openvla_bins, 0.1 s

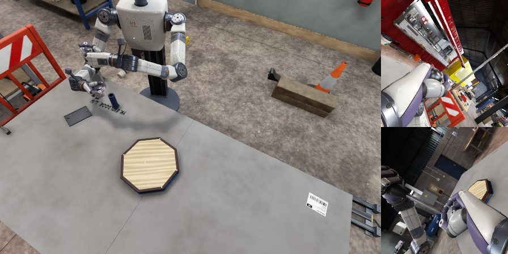R -446 -218 1029, 97 -24 -4, 19 83 -53, 0, tips 18 39 106, 19 51 107, 7 45 62, -11 43 56, -22 42 51. L -492 -366 883, -75 -60 27, 63 -54 55, 0, tips 36 -63 102, 20 -35 71, 5 -34 71, -9 -29 67, -21 -28 66. Base. Camera 1048, 5 -54 -84

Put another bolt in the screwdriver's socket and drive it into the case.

128 127 129 128 128 128 0 128 128 128 128 128 128 128 128 128 128 128 128 128 128 128 128 128 128 128 128 128 0 128 128 128 128 128 128 128 128 128 128 128 128 128 128 128 128 128 128
